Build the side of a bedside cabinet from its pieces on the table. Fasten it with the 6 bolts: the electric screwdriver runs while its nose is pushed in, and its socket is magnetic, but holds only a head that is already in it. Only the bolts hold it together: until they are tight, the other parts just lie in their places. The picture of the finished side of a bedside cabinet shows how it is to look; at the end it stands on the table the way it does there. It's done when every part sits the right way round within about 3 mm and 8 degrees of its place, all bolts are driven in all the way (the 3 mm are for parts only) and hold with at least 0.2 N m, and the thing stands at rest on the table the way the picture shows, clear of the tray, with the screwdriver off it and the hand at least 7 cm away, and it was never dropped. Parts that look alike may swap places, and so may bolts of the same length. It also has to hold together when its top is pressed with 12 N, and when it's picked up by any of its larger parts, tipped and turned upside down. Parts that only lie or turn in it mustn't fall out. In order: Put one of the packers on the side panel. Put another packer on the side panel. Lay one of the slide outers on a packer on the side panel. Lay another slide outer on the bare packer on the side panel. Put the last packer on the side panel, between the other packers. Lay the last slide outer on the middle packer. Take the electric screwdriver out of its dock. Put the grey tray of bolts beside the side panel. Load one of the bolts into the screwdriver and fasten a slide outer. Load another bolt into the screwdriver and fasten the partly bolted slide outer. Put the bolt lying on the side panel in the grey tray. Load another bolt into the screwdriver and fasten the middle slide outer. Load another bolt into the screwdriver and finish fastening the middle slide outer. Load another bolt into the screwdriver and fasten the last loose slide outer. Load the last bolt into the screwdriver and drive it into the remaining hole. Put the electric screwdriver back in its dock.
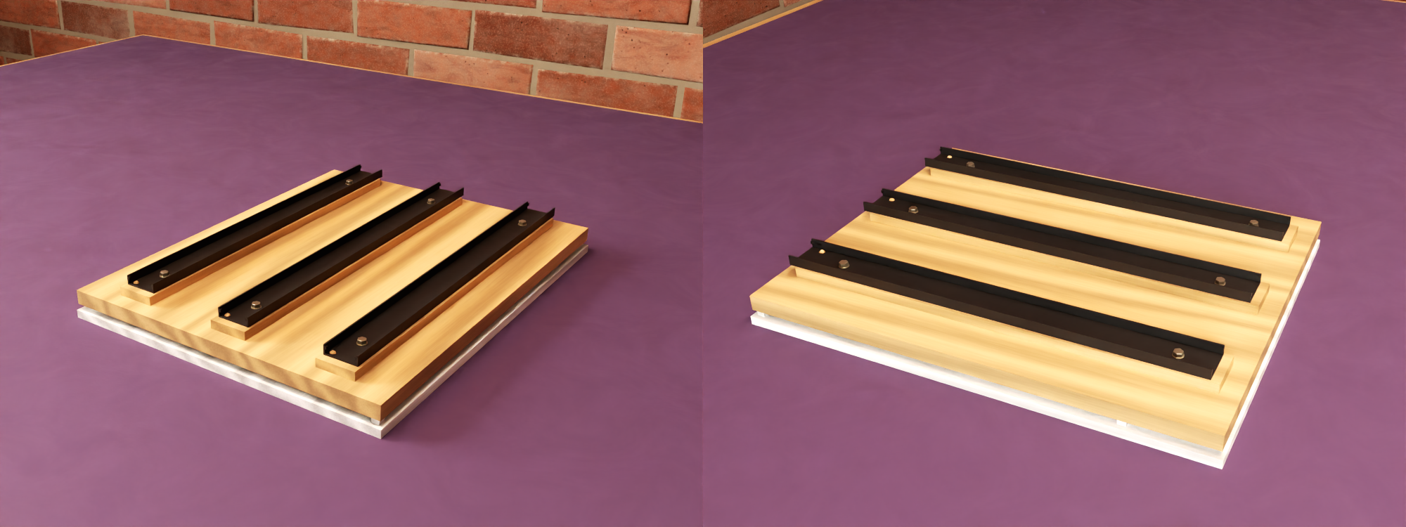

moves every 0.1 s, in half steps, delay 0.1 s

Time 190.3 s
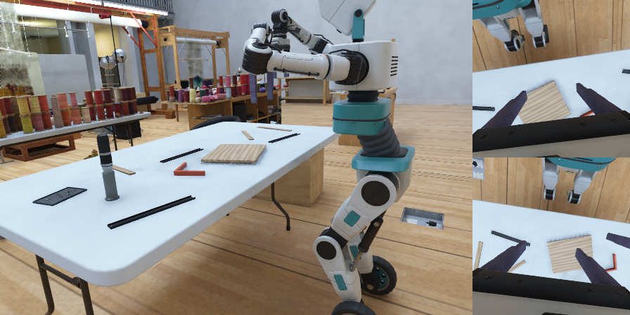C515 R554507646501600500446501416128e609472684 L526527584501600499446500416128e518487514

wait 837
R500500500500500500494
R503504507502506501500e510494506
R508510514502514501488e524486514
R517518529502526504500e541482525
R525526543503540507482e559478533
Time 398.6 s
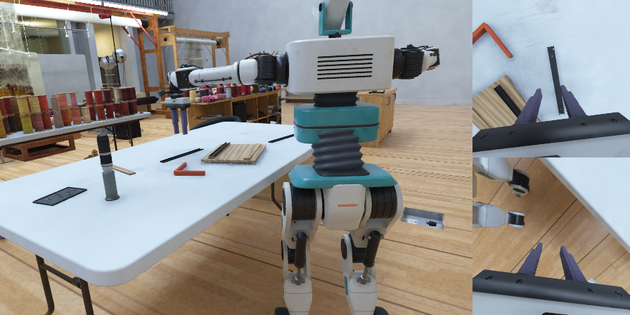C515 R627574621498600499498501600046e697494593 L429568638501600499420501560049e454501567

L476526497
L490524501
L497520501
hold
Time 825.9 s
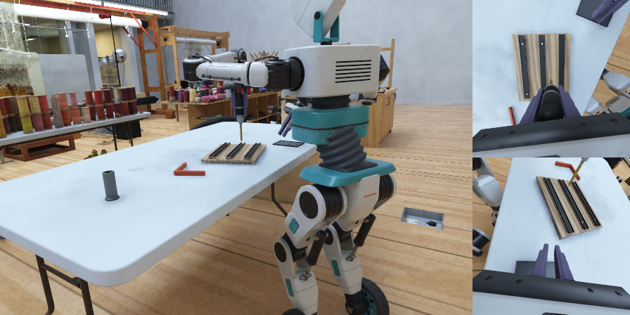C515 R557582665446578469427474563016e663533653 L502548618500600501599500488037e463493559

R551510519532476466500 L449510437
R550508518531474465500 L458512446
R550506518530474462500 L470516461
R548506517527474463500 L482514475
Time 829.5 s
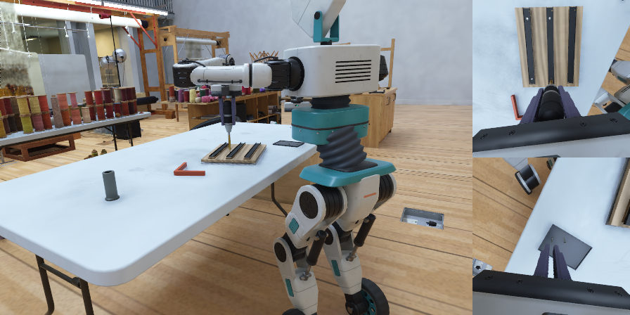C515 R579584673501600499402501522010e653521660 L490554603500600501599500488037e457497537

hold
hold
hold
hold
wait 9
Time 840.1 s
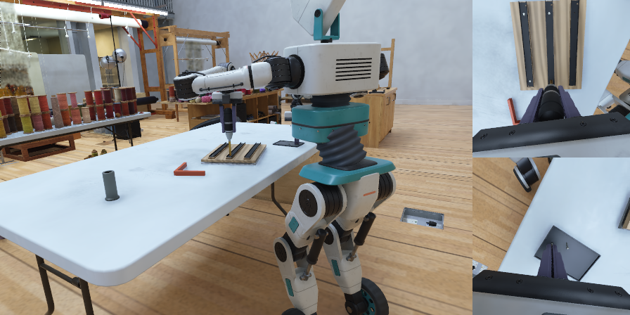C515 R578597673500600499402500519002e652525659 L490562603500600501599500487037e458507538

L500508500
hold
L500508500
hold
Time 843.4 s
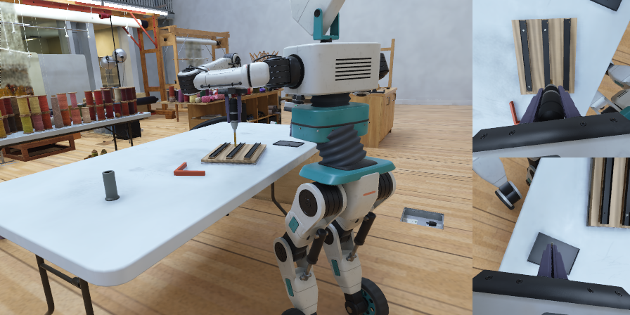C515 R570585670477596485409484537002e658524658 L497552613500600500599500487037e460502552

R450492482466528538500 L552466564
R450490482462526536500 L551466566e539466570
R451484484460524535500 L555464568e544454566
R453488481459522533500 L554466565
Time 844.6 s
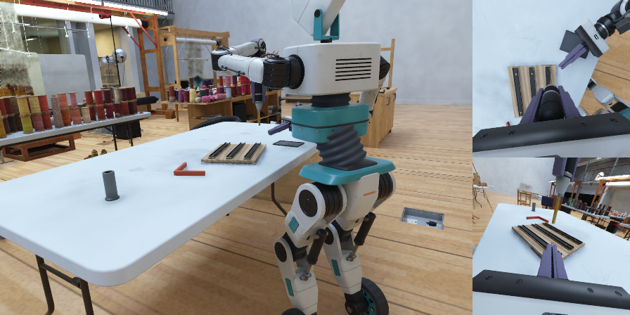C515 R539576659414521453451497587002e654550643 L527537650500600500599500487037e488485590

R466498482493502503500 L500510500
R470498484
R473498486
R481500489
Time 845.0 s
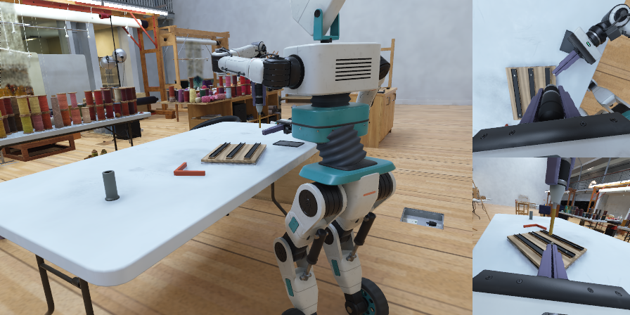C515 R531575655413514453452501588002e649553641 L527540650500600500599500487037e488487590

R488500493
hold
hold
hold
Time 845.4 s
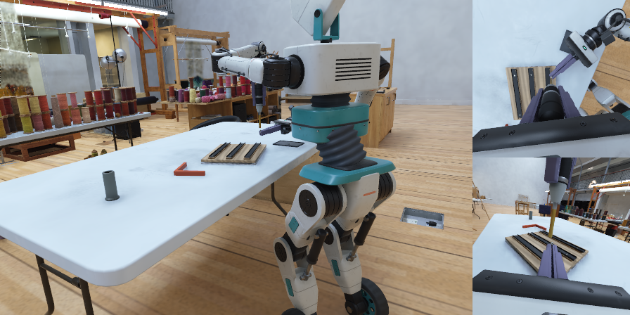C515 R528575653413514453452501588002e647554641 L527540650500600500599500487037e488487590

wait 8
L502498501
L502500501
L502504504
L503506507
L504506509
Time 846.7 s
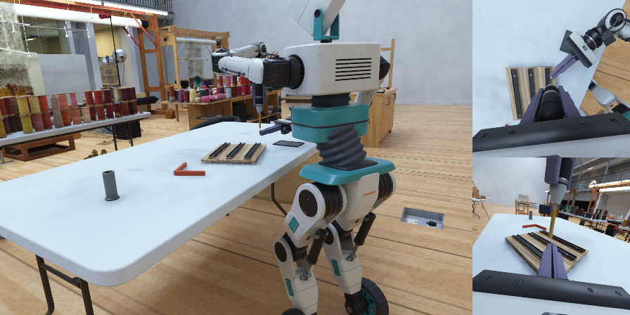C515 R528575653413514453452501588002e647554641 L528540651500600500599500487037e488487590

L504504509
L503504507
R499498497 L501504503
L500502500
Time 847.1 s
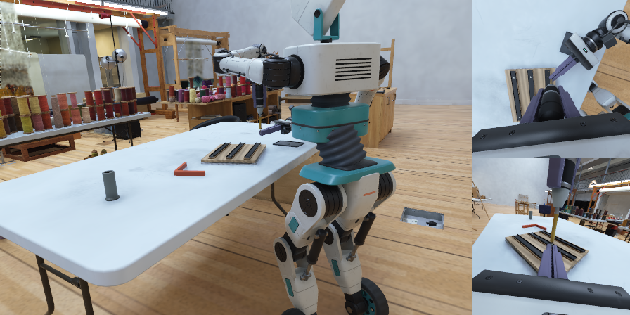C515 R528575654413514453452501588002e647554641 L528542653500600500599500487037e489488592

L500502500
R500498500 L499502502
L498500499
R500496500 L499500497
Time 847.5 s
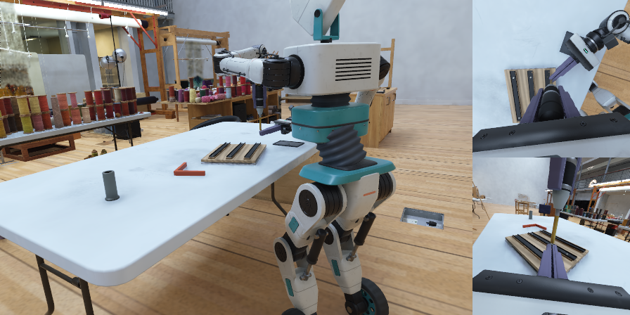C515 R528575653413515453452501588002e647554641 L528543653500600500599500487037e489488592

L504500498
L504500500
L503500502
L500500504
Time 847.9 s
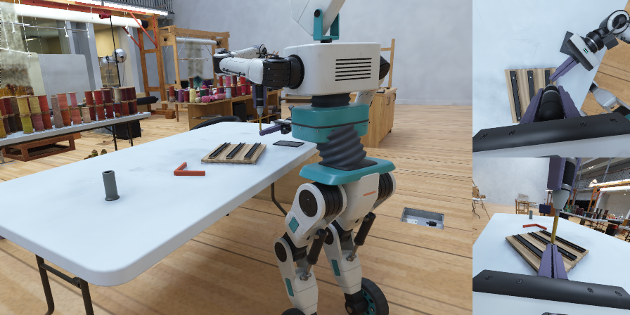C515 R528575653413515453452501588002e647553641 L528543653499600500599501487037e489488592

L496502502
L497502498
L499500495
L501500494
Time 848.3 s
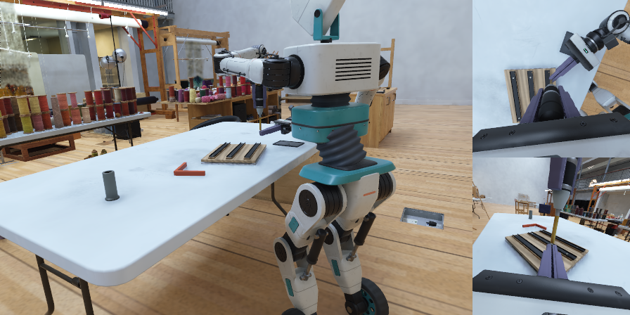C515 R528575653413515453452501588002e647553641 L528543653500600500599500487037e489488591

L503502499
L501504503500492500500
L501504503500458500500
L502502501500420500500
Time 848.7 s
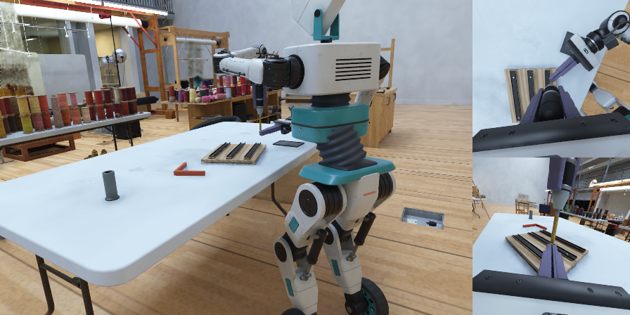C515 R528575653413515453452501588002e647553641 L528543653500600501599500490037e489488591

L503500499500402500500
L500500500500400500500
L500500500500400500500
L500500500500410500500
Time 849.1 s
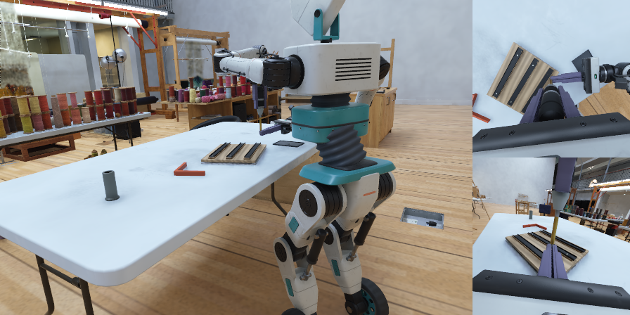C515 R528575653413515453452501588002e647553642 L529543653499600500584501555037e489487592

L500500500500464500500
L501500498500516500500
R500498500499500502500 L501500498500508500500
L501500498500482500500
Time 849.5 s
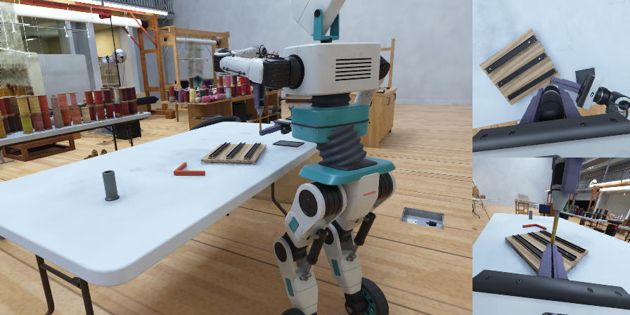C515 R528575653413515453452501588002e647553641 L529543653499600500563501577037e489487592

L500500500500498500500
L500500500500524500500
L500500500500514500500
L500500500500492500500
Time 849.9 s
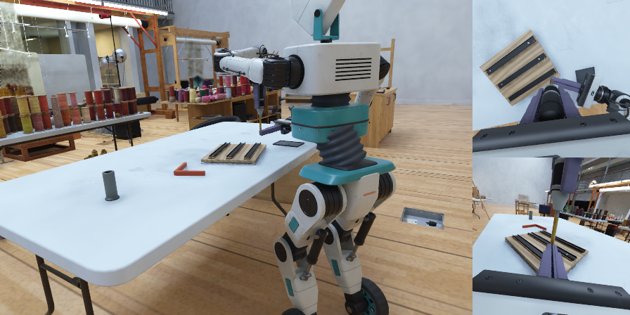C515 R528575653413514453452501588002e647554641 L529543653499600500565501576037e489487591

hold
L500500500500496500500
hold
hold
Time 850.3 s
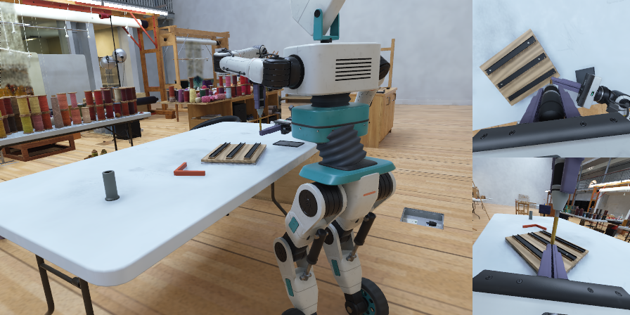C515 R528575653413515453452501588002e647554641 L529543653499600500562501578037e489487591

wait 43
R500498500502500501515
R500498500502500501511
R501498498499500502500
hold
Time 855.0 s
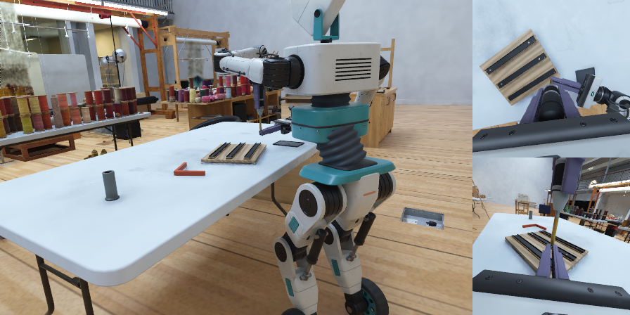C515 R528574653413514453452500588015e647554641 L529543653499600500562501579037e489487592

hold
R503502502
R507502504
R516500508
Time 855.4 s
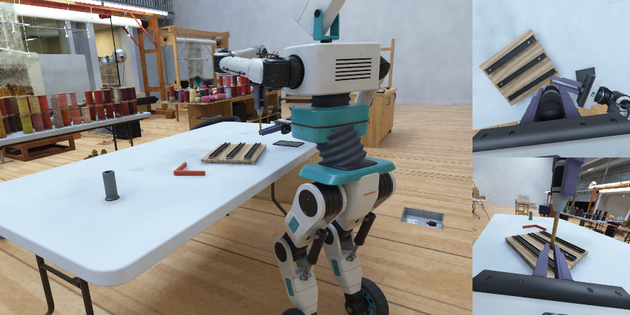C515 R528575654413514453452500588013e647554641 L529544653499600500562501579037e489487592

R524498510
R525498513
R525500513
R520500510
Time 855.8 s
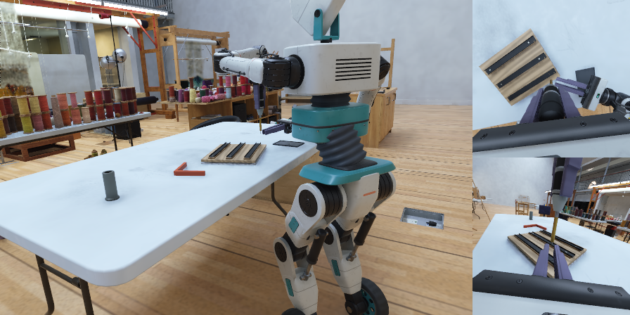C515 R534574656413514453452500588013e651553641 L529543653499600500562501579037e489487592

R512500507
R507500504
hold
hold
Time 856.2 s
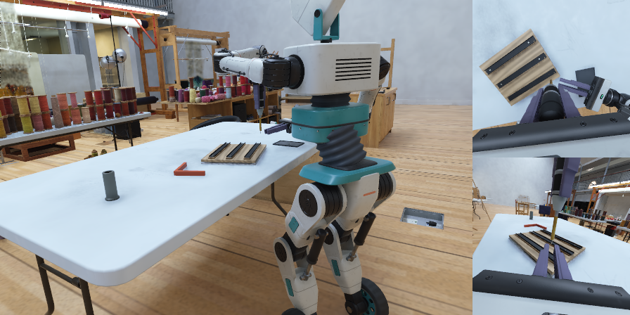C515 R536574658413514453452500588013e652553642 L529543653499600500562501579037e489487592

hold
hold
hold
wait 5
R503498499499500495500 L500498500500508500500
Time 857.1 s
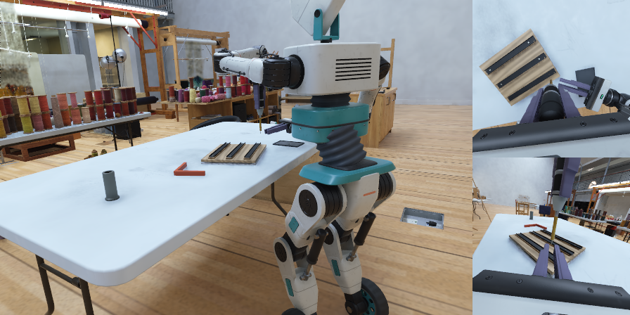C515 R536574657413514453452500588013e652553642 L529543653499600500562501579037e489487592

R506496501497502486503 L498502499500520500500
R511492504491506476500 L496506500500536500500
R517490506487508464497 L490510501500552500500
R525488508483512455500 L488512500501568498500
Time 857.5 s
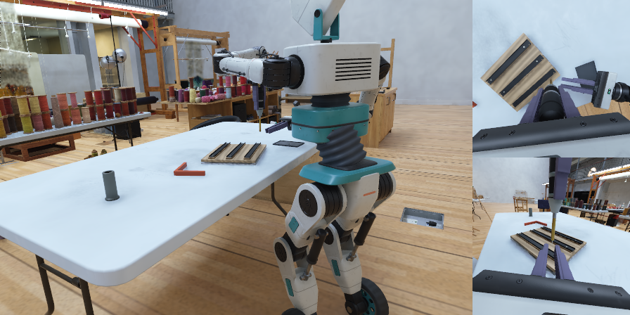C515 R538573658414524454456511589016e655550644 L528545653499600500577501564037e489488591

R529484510483516447500 L488516500501578498500
R532484510482518445500 L490518501500576500500
R532484510482522445500 L490520501500570500500
R532486510484526446500 L491520499500554500500
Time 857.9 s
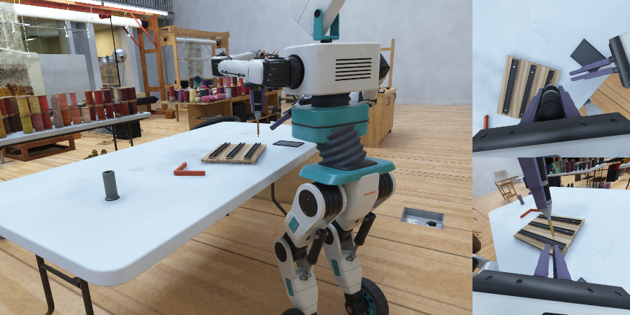C515 R544570660424551460477537590009e662536651 L525549653500600501599500513037e487491591

R533486511485530447500 L494518499500536500500
R535494512489532449500 L498514499500520500500
R534506513491534450500 L500510500500508500500
R534518513492536451500 L500504500
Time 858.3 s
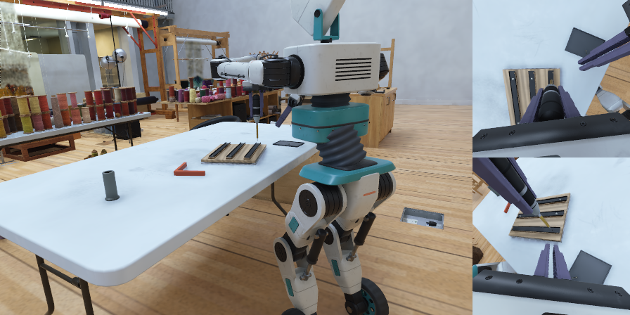C515 R552569663441575470516547587009e662523657 L524553653500600501599500488037e486493590

R535526512495538450500
R535534512498540452500 L500498500500500500500
R535536512502544454500
R535536512505544456500
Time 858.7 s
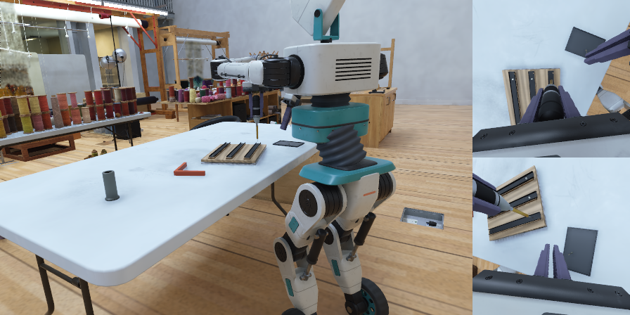C515 R560575666465592482556536574009e657516661 L524554653500600501599500488037e486494590

R537534513509544459500
R534530513510542464500
R529526510510536468500
R522520506509526477500
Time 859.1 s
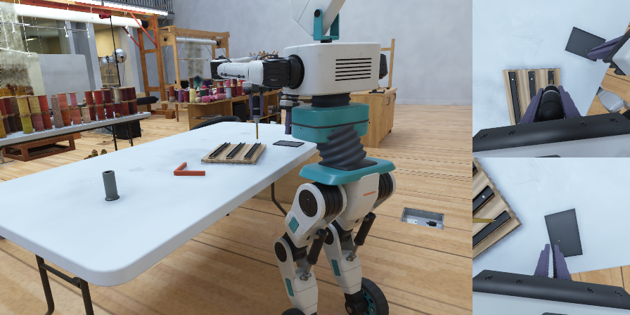C515 R567582669490599496584511553009e649513662 L524554653500600501599500488037e486494590

R514512504507518485500
hold
R502502501501502498500
hold
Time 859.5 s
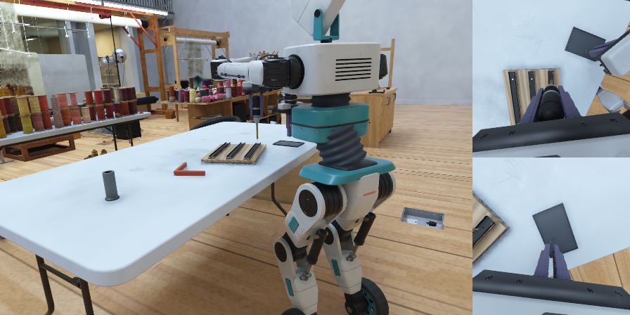C515 R570584670499600500590500543009e645512663 L524554653500600501599500488037e486494590

hold
hold
hold
hold
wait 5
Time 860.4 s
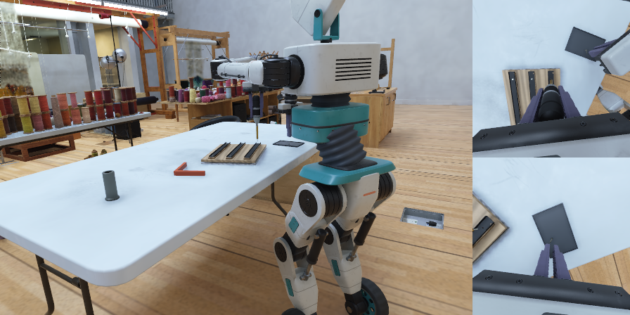C515 R570585670499600500590500543009e645512663 L524554653500600501599500488037e486494590

hold
hold
hold
hold
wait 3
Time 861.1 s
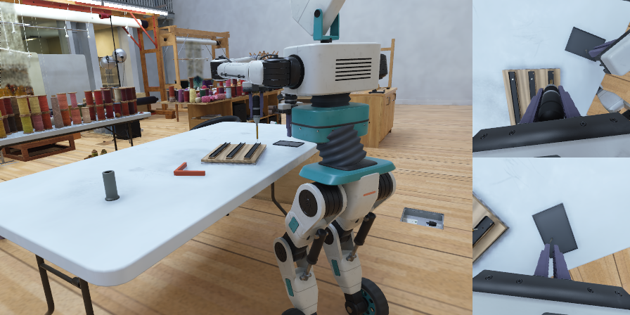C515 R570585670499600500590500543009e645512663 L524554653500600501599500488037e486494590

hold
hold
hold
hold
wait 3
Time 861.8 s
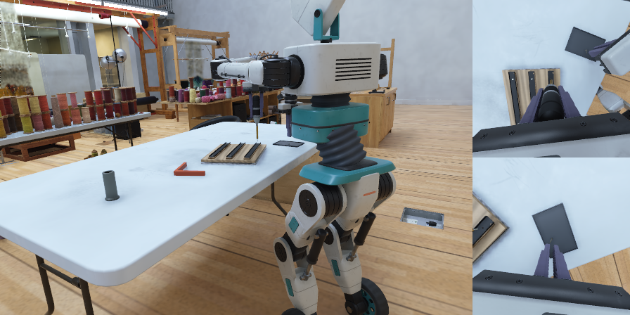C515 R570585670499600500590500543009e645512663 L524554653500600501599500488037e486494590

hold
hold
hold
hold
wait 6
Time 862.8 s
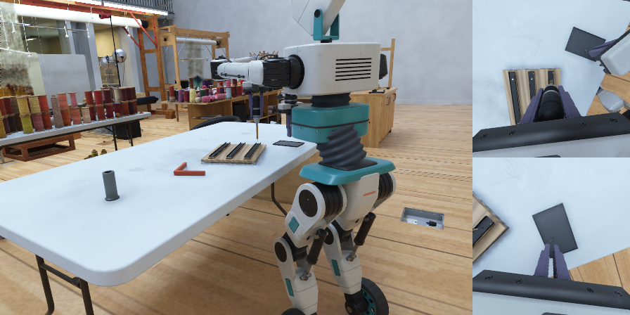C515 R570585670499600500590500543009e645512663 L524554653500600501599500488037e486494590

hold
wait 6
L500500500
L500504500
L500510500
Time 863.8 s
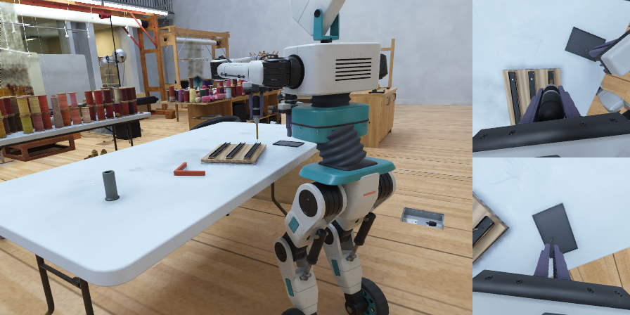C515 R570585670499600500590500543009e645512663 L524554653500600501599500488037e486494590

L500514500
L500512500
L500508500
L500506500
